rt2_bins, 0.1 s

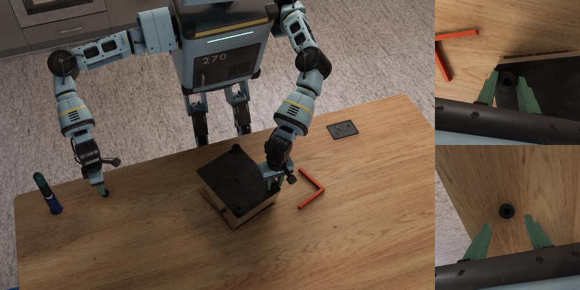R 330 -579 832, 1 0 -100, 100 0 1, 56. L 575 12 903, 0 0 -100, 0 -100 0, 32. Base. Camera 1402 -428 2300, -59 17 -79, 31 95 -2

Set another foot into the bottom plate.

0 128 128 128 128 128 128 125 128 128 127 128 128 128 254 128 128 128
